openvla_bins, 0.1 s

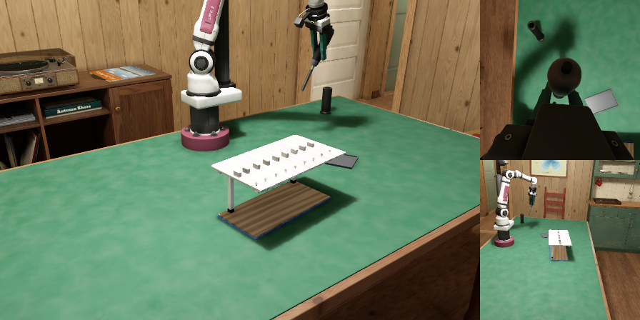R 272 -361 1464, 18 73 66, 56 48 -68, 29. Camera 570, 0 -91 -41

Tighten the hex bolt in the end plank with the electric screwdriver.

122 135 111 124 143 139 0
